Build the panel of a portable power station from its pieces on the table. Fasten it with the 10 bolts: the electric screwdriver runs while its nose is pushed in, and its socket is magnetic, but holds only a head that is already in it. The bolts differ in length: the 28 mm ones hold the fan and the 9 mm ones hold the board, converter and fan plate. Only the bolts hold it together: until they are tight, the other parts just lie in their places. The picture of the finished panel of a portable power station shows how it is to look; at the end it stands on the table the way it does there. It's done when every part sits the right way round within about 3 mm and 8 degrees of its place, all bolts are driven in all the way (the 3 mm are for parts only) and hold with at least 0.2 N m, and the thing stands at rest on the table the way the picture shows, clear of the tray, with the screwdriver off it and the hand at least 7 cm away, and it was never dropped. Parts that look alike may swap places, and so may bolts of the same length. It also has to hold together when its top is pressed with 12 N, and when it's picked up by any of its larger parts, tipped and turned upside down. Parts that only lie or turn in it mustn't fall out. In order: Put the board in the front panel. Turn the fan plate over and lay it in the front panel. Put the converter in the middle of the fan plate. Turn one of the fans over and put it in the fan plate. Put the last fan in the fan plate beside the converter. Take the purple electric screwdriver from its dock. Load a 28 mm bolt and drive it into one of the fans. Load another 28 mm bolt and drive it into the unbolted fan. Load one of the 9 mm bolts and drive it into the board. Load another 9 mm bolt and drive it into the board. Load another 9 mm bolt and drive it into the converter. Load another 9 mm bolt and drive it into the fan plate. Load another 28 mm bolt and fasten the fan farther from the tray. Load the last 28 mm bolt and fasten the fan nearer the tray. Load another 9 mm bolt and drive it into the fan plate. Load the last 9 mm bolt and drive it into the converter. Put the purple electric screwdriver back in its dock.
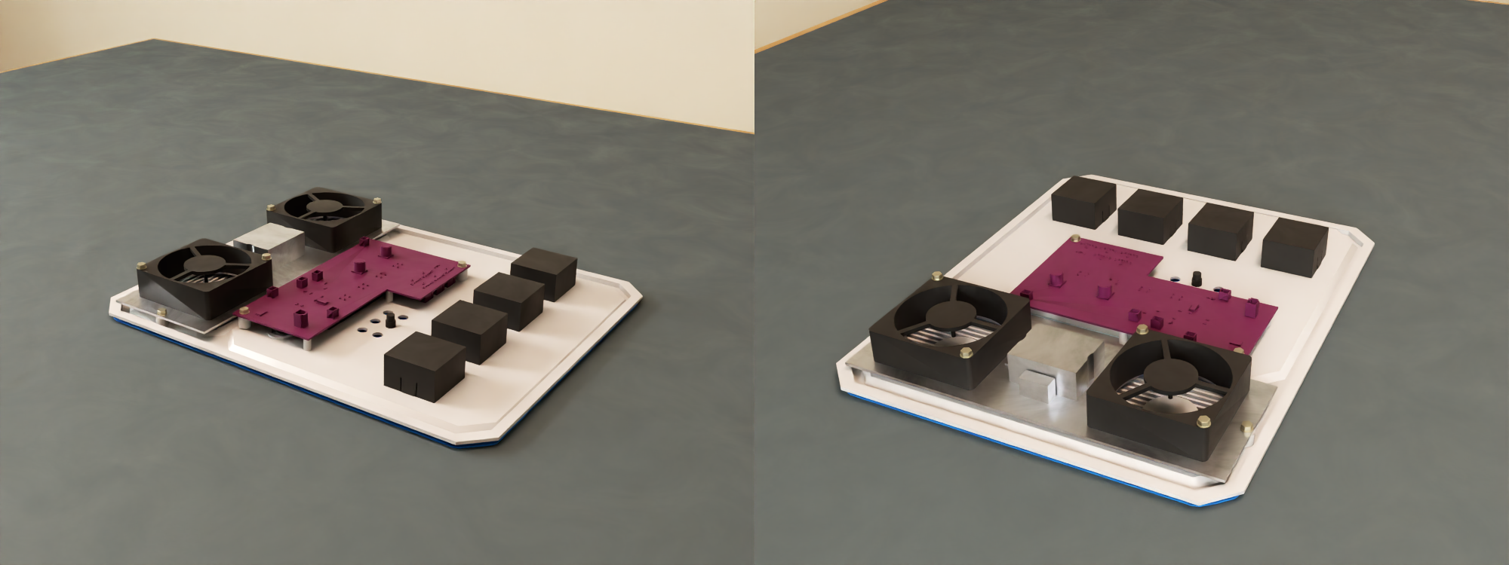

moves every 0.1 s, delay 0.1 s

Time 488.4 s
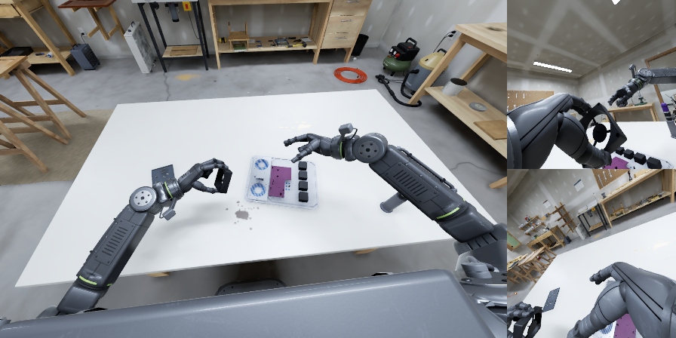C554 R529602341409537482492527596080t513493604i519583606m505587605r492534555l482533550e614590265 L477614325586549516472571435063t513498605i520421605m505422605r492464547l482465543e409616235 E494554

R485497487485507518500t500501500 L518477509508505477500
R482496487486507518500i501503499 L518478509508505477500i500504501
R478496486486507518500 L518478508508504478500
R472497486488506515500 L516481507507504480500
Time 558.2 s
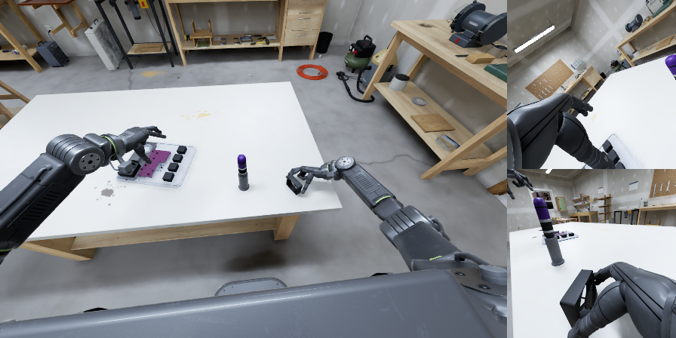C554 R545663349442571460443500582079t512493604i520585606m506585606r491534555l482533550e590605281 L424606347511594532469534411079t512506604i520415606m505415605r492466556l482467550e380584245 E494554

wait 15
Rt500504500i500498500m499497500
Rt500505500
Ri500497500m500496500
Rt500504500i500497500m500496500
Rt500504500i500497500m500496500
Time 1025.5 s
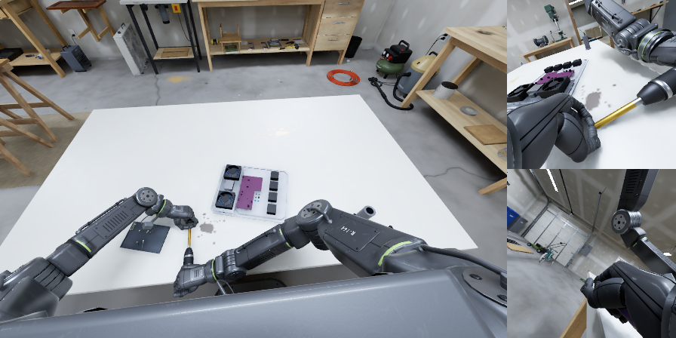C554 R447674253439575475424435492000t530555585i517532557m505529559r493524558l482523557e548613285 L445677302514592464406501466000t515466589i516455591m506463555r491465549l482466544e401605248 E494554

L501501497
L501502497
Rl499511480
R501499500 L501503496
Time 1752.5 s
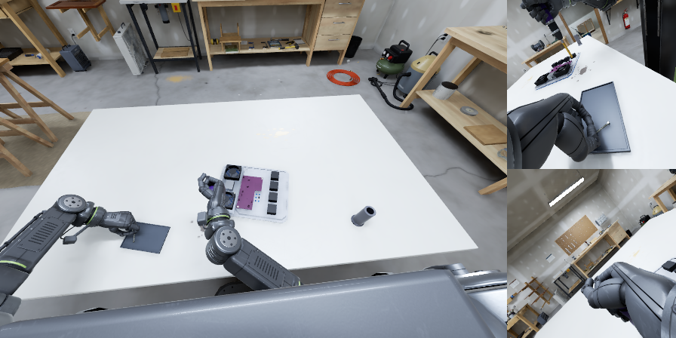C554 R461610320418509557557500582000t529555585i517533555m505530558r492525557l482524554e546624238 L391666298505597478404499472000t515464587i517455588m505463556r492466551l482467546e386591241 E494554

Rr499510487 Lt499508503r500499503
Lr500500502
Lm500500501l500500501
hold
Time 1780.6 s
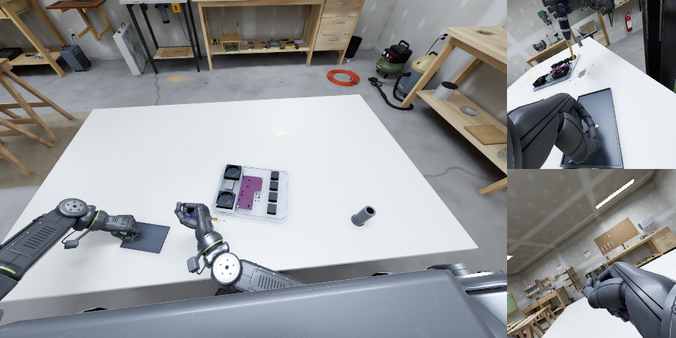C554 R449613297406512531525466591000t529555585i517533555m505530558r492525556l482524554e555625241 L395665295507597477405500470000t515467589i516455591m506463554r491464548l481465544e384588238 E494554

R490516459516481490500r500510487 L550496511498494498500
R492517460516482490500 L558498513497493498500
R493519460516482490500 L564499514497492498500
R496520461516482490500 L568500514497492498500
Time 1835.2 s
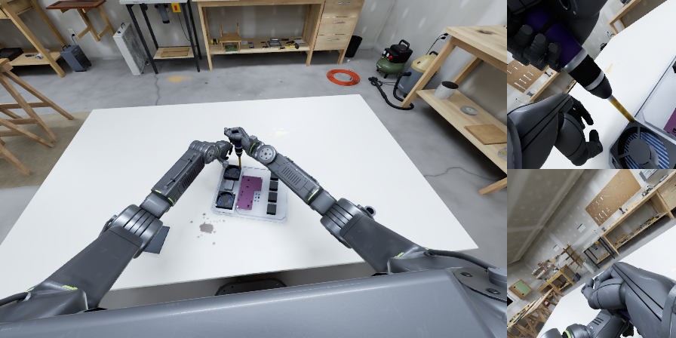C554 R476621370401510507507500600000t529554585i517534555m505531558r493525556l482524554e563613285 L477656374507598516461518410002t515472590i515449592m505463562r492466555l482467550e437608277 E494554

hold
hold
Rt500501500
R501502498i499506494
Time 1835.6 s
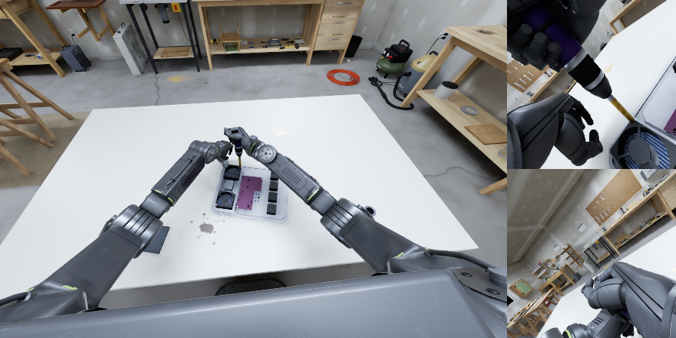C554 R476621370401510506506500600000t529555585i517533554m504531558r493525556l482524554e563613285 L477656374507598516461518410002t515472590i515449592m505463562r492466555l482467550e437608277 E494554

hold
hold
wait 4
R501502498t500501499
hold
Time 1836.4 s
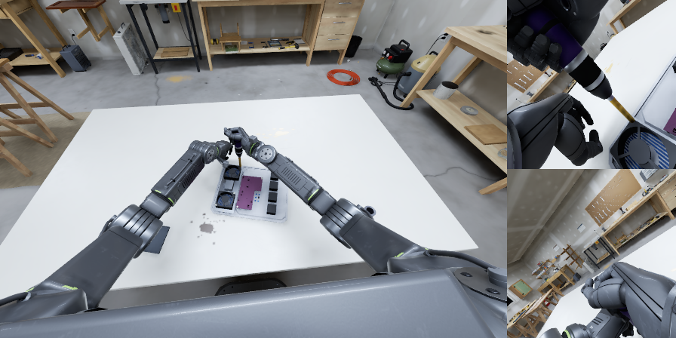C554 R476621371401510507507500600000t529555586i517534555m504531558r493525556l482524554e563613285 L477656374507598516461518410002t515472590i515449592m505463562r492466555l482467550e437608277 E494554

hold
R501501497
hold
hold
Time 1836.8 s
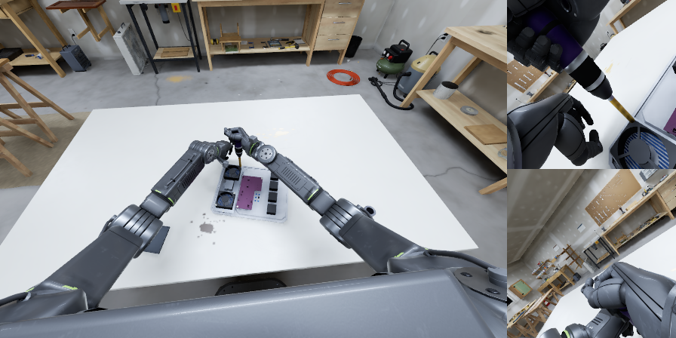C554 R476622371401510507507500600000t529555586i517534555m504531558r493525556l482524554e563613285 L477656374507598516461518410002t515472590i515449592m505463562r492466555l482467550e437608278 E494554

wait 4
Rr499510488
R501502498t499501499m500507487
Ri499507494
hold
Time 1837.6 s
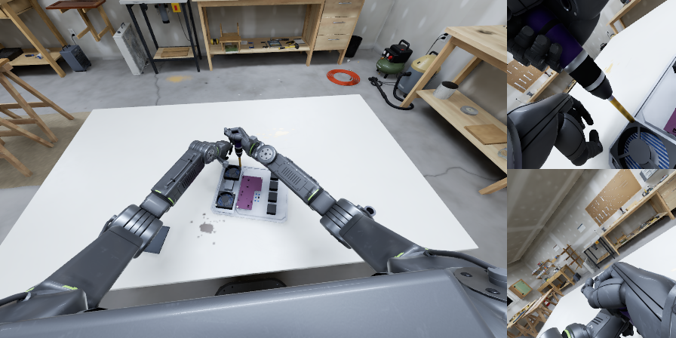C554 R476621370401510507507500600000t529555585i517534555m504531558r493525556l482524554e563613285 L477656374507598516461518410002t515472590i515449592m505463562r492466555l482467550e437608277 E494554

hold
hold
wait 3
Re443523464
hold
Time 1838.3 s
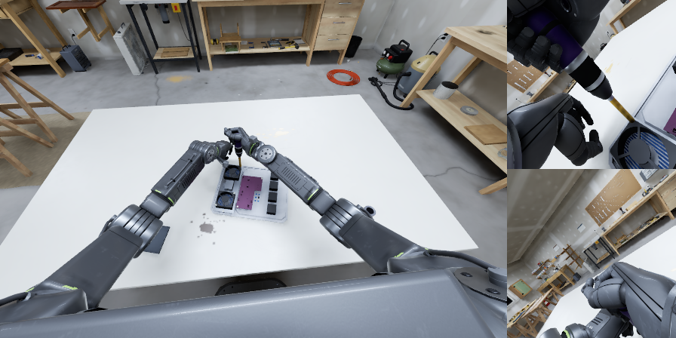C554 R476622371401510507507500600000t529555585i517534555m505531558r493525556l482524554e563613285 L477656374507598516461518410002t515472590i515449592m505463562r492466555l482467550e437608278 E494554

hold
hold
hold
R502503498
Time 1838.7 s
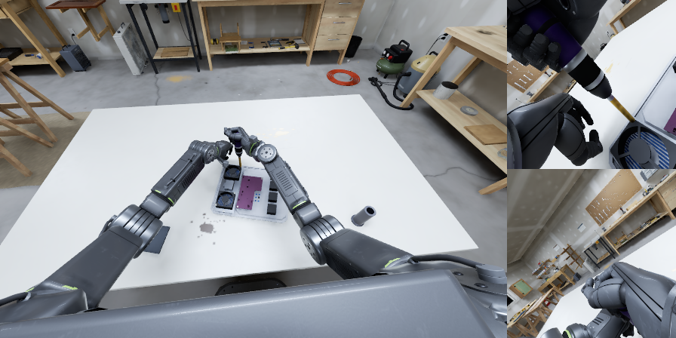C554 R476621370401510506506500600000t529555585i517533554m504530557r493525556l482524554e550619277 L477656374507598516461518410002t515472590i515449592m505463562r492466555l482467550e437608277 E494554

hold
hold
Rt500500501i500506494
hold
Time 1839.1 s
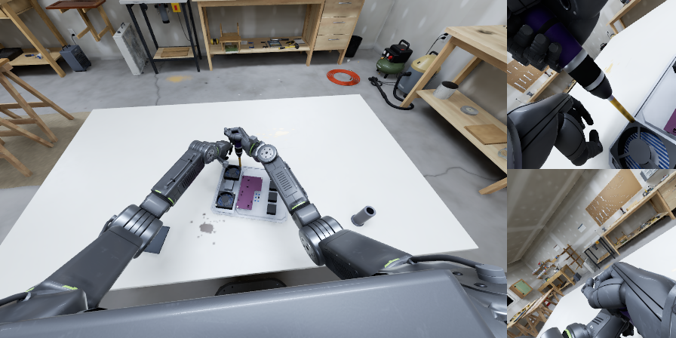C554 R476621370401510506506500600000t529555585i517534555m505531558r493525556l482524554e549619276 L477656374507598516461518410002t515472590i515449592m505463562r492466555l482467550e437608277 E494554

hold
hold
hold
Rt499501499
Rr499510487l498511486
hold
hold
hold
Rt500500499l499511486
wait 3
Rl499510485
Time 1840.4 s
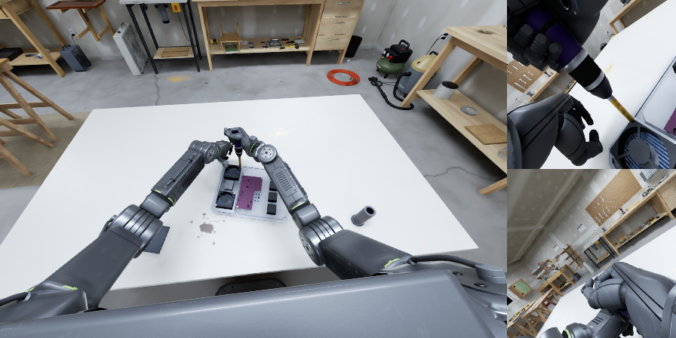C554 R476621370401511507507500600000t529555585i517534555m505531558r493525556l482524554e549619276 L477656374507598516461518410002t515472590i515449592m505463562r492466555l482467550e437608277 E494554

Rt500501500r498510487
hold
hold
hold
hold
hold
hold
hold
hold
Rt499501499r499510487
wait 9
Rt500500501
hold
hold
hold
hold
Rt499501499
hold
hold
hold
Rt500501499
hold
hold
hold
hold
hold
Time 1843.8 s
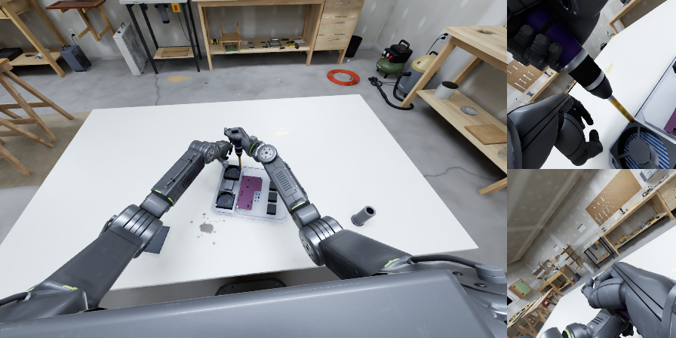C554 R476621370401511507507500600000t529555585i517534555m505531558r493525556l482524554e549619276 L477656374507598516461518410002t515472590i515449592m505463562r492466555l482467550e437608277 E494554

hold
Rm499508487
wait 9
Rl500511484
hold
hold
hold
hold
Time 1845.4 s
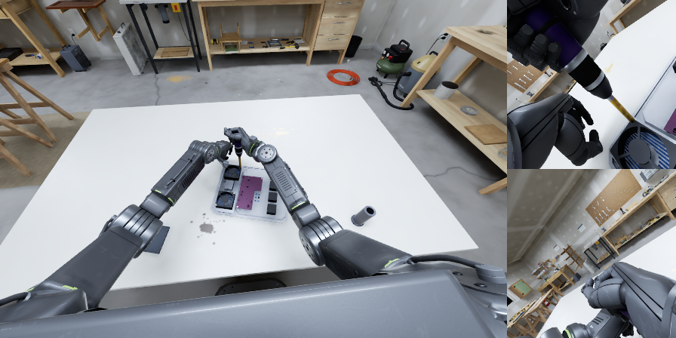C554 R476621370401510507507500600000t529555585i517534555m505531558r493525556l483524554e549619276 L477656374507598516461518410002t515472590i515449592m505463562r492466555l482467550e437608277 E494554

Rl499511485
hold
hold
hold
hold
Rl499510485
hold
hold
hold
hold
hold
hold
hold
hold
hold
Rl499510485
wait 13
Rm500508487
hold
hold
hold
hold
Rt499500500
hold
hold
Rl499511486
hold
hold
Rt499501499
hold
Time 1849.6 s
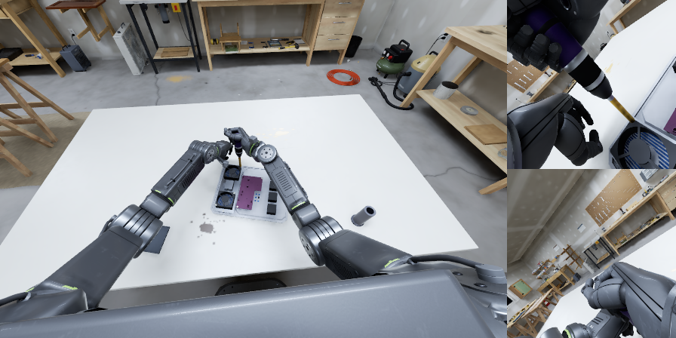C554 R476621370401511507507500600000t529555586i517534555m505531558r493525556l482524554e549619276 L477656374507598516461518410002t515472590i515449592m505463562r492466555l482467550e437608277 E494554

Rt500501499
hold
hold
hold
hold
hold
hold
hold
Rt500501500
hold
Rl499510485
hold
hold
hold
hold
hold
Rm499508487
hold
hold
hold
hold
hold
Rt499501499
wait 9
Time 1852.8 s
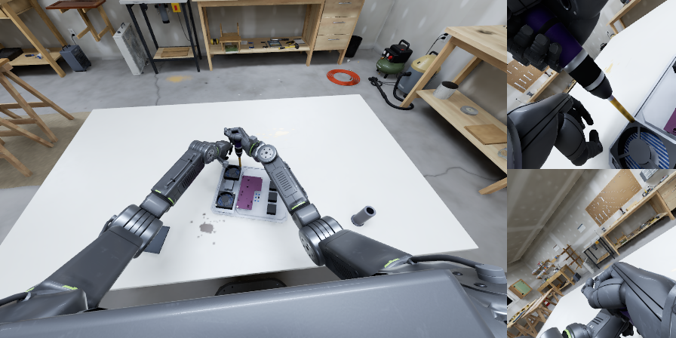C554 R476621370401511507507500600000t529555586i517534555m505531558r493525556l482524554e549619276 L477656374507598516461518410002t515472590i515449592m505463562r492466555l482467550e437608277 E494554

Rt500501500
hold
hold
hold
hold
hold
hold
hold
hold
Rt499500499
hold
hold
hold
hold
hold
Rt500501500
Rm500508487
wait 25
R501501498 L500499499t500502500i499498500
R501496498e505499502 L495494495t500503500i499497500
R502488498m499508487e511498505 L488488489499500500500
R510479497501502503500e522499505 L475489479498500499500
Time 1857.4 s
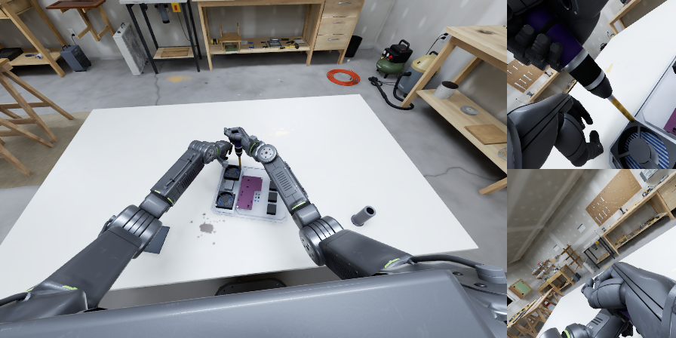C554 R476621370401510507507500600000t529555586i517534555m505531558r493525556l482524554e549619276 L477656374507598516461518410005t515474590i515447592m505463562r492466555l482467550e437608277 E494554

R520471495503503507500e533500503 L464494470497501498500
R536470492505505512500e541503496 L454500461496501497500
R549475489506507517500t500501499l499510485 L449503456496501497500
R558482486507509520500 L447506455495501497500
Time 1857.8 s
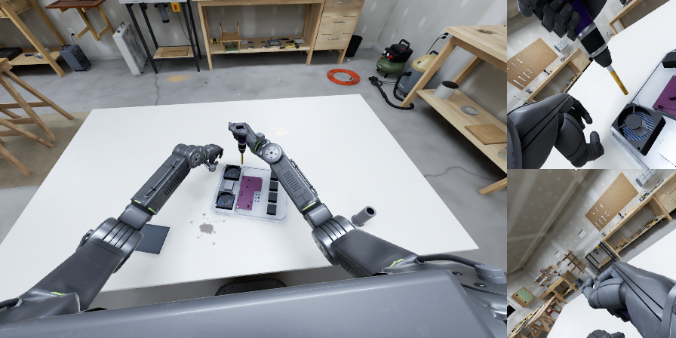C554 R483613369401502511511498599000t529555586i517534555m504531558r492525556l482524554e558619276 L466654364509599513461516409007t515475590i515446592m505463562r492466555l482467550e427610270 E494554

R560486482508511521500 L446507455495501497500
R547491470507513518500e488522445 L445507455495501497500
R527494457505515513500e489520439 L444506455495501497500
R500497448501515505500m500508487e510513449 L444506454495501497500
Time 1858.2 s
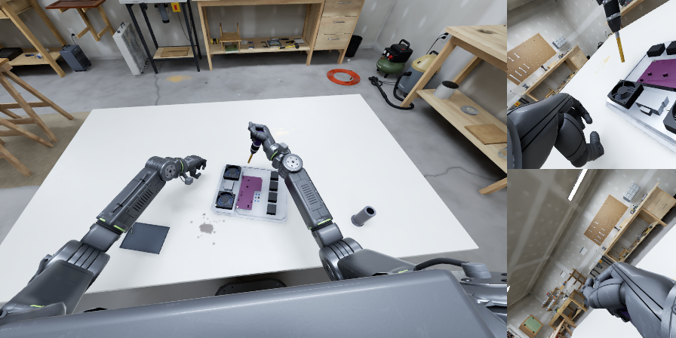C554 R499609364404481521522494597000t529555585i517534555m504531558r492525556l482524554e561625264 L450656351512599509461513409007t515475590i515446592m505463562r492466555l482467550e412610257 E494554

R477496444498514499500e542500479 L444506454495501497500
R463499444496512495500e551492502 L445506455495501498500
R457503443493511492500 L446506456495501498500
R455509443491510490500 L446506456495501498500
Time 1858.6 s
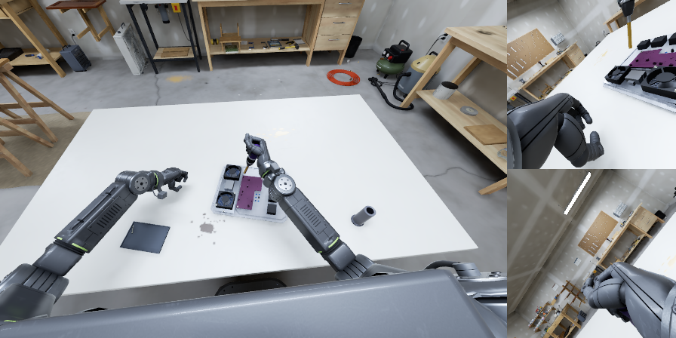C554 R493608349408482536537495593000t529555585i517534555m504531558r492525556l482524554e570627255 L433658337515599504460510409007t515475590i515446592m505463562r492466555l482467550e400605245 E494554

R453509442491510489500t499501500 L445505455495501497500
R451508443492510489500e471508485 L445505455495501497500
R452507444492510489500l500511485 L445505455495500497500
R457506450493509490500 L446505455495500497500
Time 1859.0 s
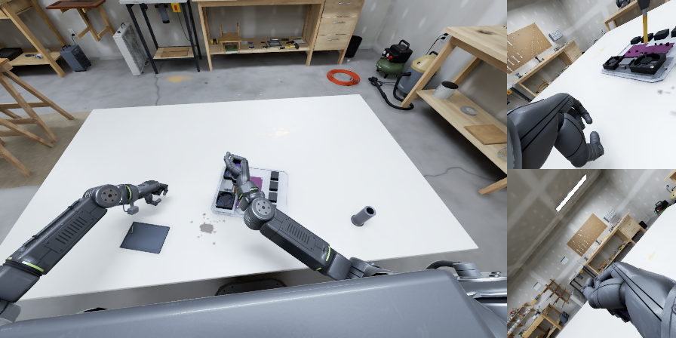C554 R479611332412496547547499588000t529555586i517534555m504531558r492525556l482524554e571627253 L416660323518598499459506409007t515475590i515446592m505463562r492466555l482467550e391597234 E494554

R463505457494508492500i500506493 L446506455495501498500
R471504466495506494500 L448506456495501498500
R479503474496505495500 L449507457495501498500
R487501483m501508487 L456512463496501498500
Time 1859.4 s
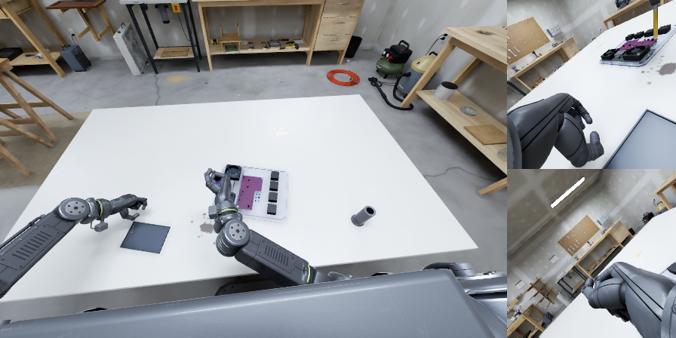C554 R464608322417506555556500583000t529555586i517534555m504531558r492525556l482524554e554624248 L396657314520598494458503409007t515475590i515446592m505463562r492466555l482467550e382586230 E494554

L465518470
L478522480498500499500
L488522489
L495516495
